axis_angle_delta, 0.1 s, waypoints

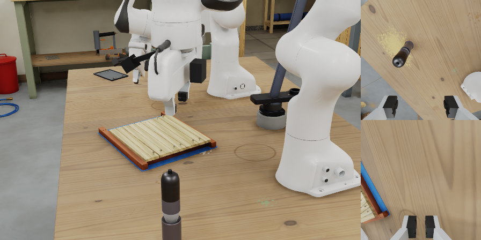R 425 -376 76, 23 48 -85, -22 -82 -53, 11. L 438 542 330, 0 0 -100, -50 -86 0, 60. Camera 587 1299 625, -18 -90 -40, -98 21 -2

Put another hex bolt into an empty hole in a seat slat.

right position: 0.8 -7.6 0.0; rotation: 0.27 0.29 -0.92 31.1
left position: 0.0 0.0 0.0
